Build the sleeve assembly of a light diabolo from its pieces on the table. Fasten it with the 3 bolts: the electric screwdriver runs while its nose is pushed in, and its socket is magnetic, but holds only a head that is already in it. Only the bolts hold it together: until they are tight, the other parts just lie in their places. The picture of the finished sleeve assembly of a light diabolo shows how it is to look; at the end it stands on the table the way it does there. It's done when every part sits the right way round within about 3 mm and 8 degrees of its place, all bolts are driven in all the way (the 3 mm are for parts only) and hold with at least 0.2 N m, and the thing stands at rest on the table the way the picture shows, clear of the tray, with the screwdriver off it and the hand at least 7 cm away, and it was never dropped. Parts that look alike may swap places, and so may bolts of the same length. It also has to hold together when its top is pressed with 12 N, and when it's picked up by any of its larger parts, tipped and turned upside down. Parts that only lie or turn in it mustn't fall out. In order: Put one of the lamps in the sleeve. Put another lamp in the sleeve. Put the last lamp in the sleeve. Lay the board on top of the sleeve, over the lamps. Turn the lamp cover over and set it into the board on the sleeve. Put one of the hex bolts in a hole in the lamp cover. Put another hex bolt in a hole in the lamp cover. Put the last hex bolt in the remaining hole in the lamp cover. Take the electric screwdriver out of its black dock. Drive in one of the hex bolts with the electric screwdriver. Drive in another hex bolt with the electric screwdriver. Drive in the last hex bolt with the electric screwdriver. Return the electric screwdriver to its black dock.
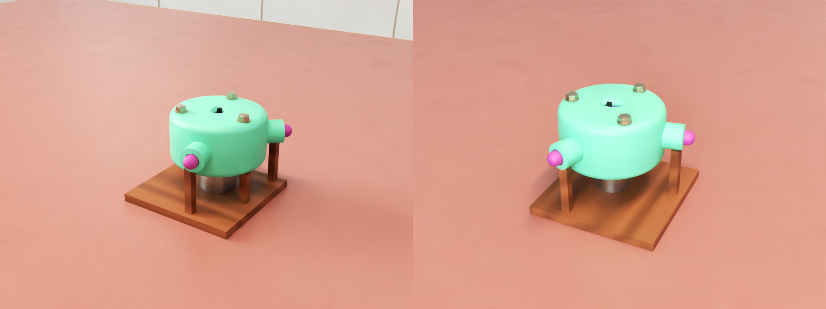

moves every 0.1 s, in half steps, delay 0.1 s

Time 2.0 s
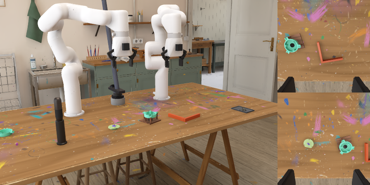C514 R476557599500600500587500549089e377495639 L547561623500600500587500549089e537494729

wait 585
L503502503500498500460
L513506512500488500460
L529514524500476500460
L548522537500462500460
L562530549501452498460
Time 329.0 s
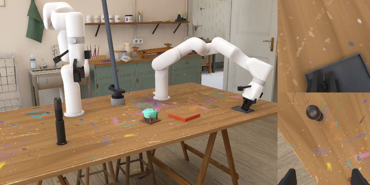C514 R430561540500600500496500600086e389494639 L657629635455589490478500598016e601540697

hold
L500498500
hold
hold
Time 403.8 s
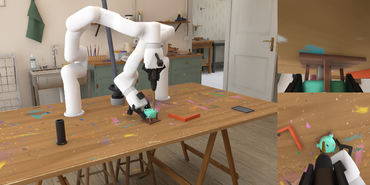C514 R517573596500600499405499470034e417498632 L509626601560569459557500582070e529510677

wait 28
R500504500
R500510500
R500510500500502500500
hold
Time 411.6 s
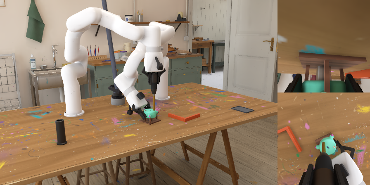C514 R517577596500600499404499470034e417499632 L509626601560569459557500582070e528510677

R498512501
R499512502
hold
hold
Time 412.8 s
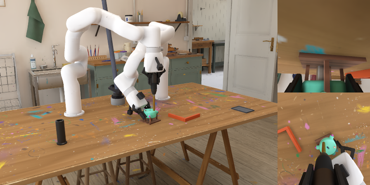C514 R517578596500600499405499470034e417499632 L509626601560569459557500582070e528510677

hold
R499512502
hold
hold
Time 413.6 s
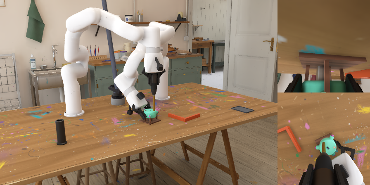C514 R517578596500600499405500469034e417498631 L509626601560569459557500582070e529510677

hold
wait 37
R500498500
R500480500
R500458500
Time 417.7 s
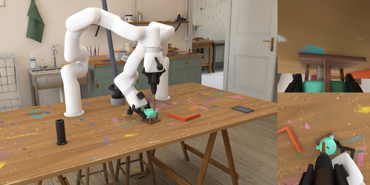C514 R517577596500600499405500470034e417498631 L509626601560569459557500582070e529510677

R502434501
R497422495500502500500
R480434491501504502500
R453446473500510500500 L499506504
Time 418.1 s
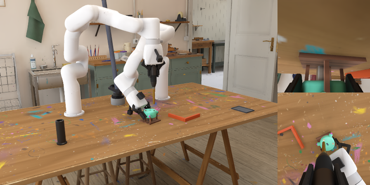C514 R515565595500600499404500471034e415498632 L509626601560569459557500582070e529510677

R425460454500514500500 L499504504502500501519
R408484443500518500500 L499502504
R404496442502520501500
R409492445500520500500
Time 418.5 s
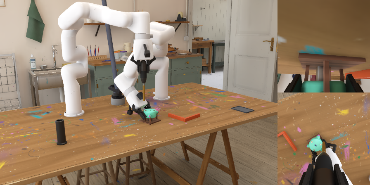C514 R500560586500600499402500480034e407495635 L509627602560569459557500582075e529510677

R410494448499518502500 L501498498
R406494448499518502500 L493492502
R404494448500520500500 L482480512
R404498448500520500500 L468468520
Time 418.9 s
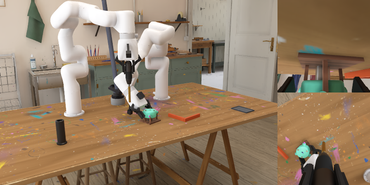C514 R482559576500600499400500494034e397494640 L508626602560569459556500583089e529510678

R408496447500520500500 L463460523
R408496447500520500500 L458450526
R404500448500520500500 L453438529
R400500449499520502500 L455422530
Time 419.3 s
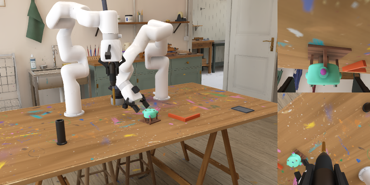C514 R462559565500600499400500508034e390494644 L501617607559569459557500582089e527506683

R402498447499518502500 L462412525
R401498445500518500500 L463406521
R401500445500520500500 L466410520
R401500443500520500500 L475422518
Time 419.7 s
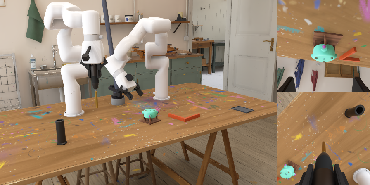C514 R439559553500600499403500523034e387494646 L492597613559569459557500582089e526499697

R409498443500520500500 L484444512
R411496444500520500500 L492470508
R406498447499520502500
R408498449500518500500
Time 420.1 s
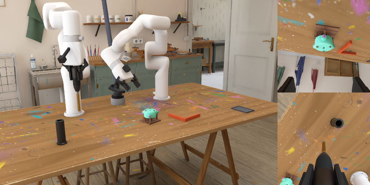C514 R420559542500600499407500537034e388494644 L489589615559569459557500582089e526498701

R414498451500516500500 L502500499
R430502459500514500500
R453510473499510502500
R477514486
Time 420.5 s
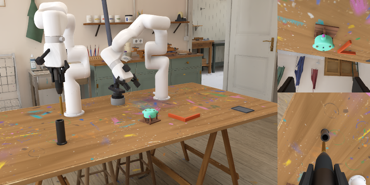C514 R407560534500600500411500545034e389494640 L489589615559569459557500582089e526498701

hold
hold
hold
R502498501
hold
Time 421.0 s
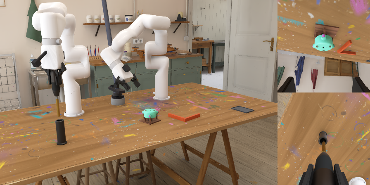C514 R405561533499600500411499546034e389494639 L489589615560569459557500582089e526498701

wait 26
R500502500
R499512498499500498500
R499522498
R499530498
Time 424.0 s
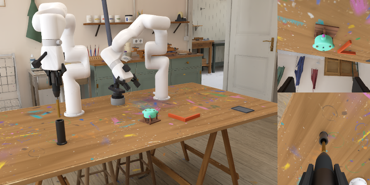C514 R404564533500600499411500546034e389494638 L489589615560569459557500582089e526498701

R501532498
R501536498
R500540500
R501552502
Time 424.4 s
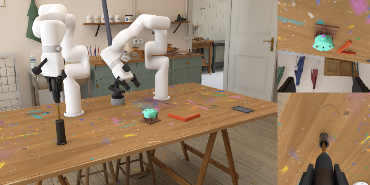C514 R405570532500600499411500546034e390494638 L489589615559569459557500582089e526498701

R501560502
R499566502
R498560499
R498550499
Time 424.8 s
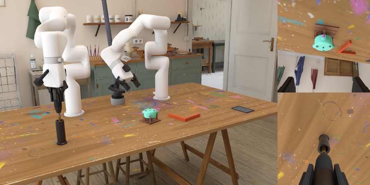C514 R405583532500600499411500546034e391494636 L489589615559569459557500582089e526498701

R500530500
R500512500
R500504500
hold
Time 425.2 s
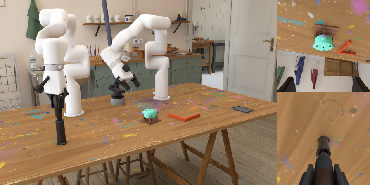C514 R405589532500600499411500546034e392494634 L489589615559569459557500582089e526498701

hold
hold
R500496500
hold
hold
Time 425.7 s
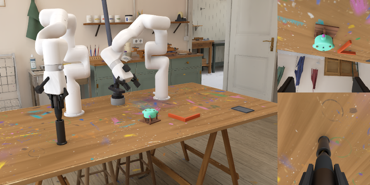C514 R405589532500600499411500546034e392494633 L489589615560569459557500582089e526498701

R500500500
R502506501
R502514501
R502518501
R502516499499500502500
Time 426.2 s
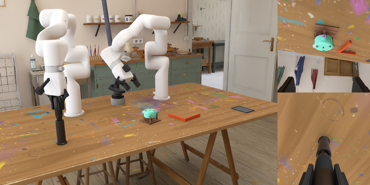C514 R405591532500600499411500546034e392494633 L489589615559569459557500582089e526498701

hold
R502504501
hold
R500498500
hold
R500500500501500498528
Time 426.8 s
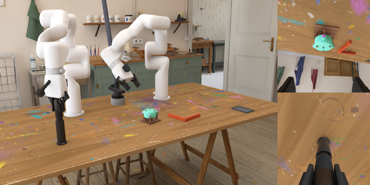C514 R405593532499600499411499546034e393494632 L489589615559569459557500582089e526498701

hold
R501500498500500500500
hold
R499502502
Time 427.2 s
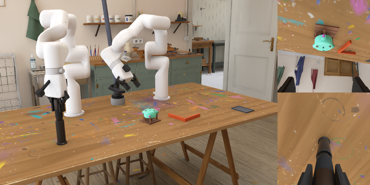C514 R405593532499600499411500546047e393494632 L489589615560569459557500582089e526498701

hold
hold
hold
R500498500
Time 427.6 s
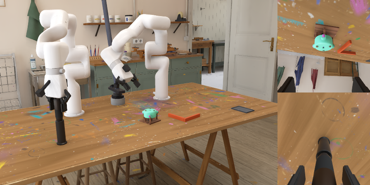C514 R405593532499600499411500546062e393494632 L489589615560569459557500582089e526498701

R501488498
R499472496
R500450494
R497436495
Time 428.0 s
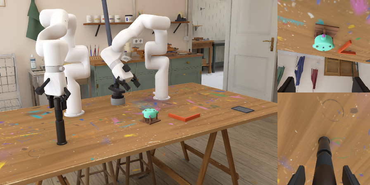C514 R405588532499600499411500546062e392494633 L489589615560569459557500582089e526498701

R499428498
R499436502
R503448503
R502462501
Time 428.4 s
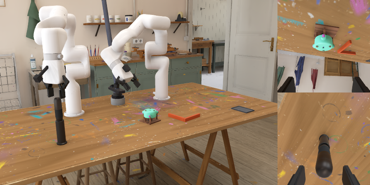C514 R405576532499600499411500546062e391494636 L489589615560569459557500582089e526498701

R500480500
hold
hold
hold
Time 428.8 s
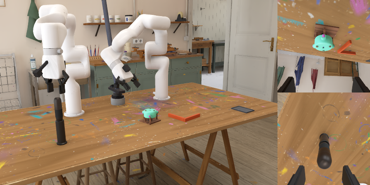C514 R405572532499600499411500546062e390494637 L489589615560569459557500582089e526498701

hold
hold
hold
hold
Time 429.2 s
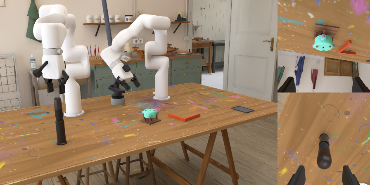C514 R405572532499600499411500546062e390494637 L489589615559569459557500582089e526498701

hold
hold
hold
hold
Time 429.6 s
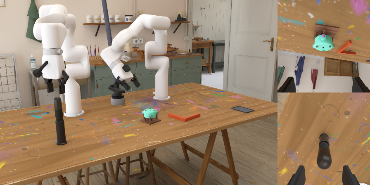C514 R405572532499600499411500546062e390494637 L489589615560569459557500582089e526498701

done
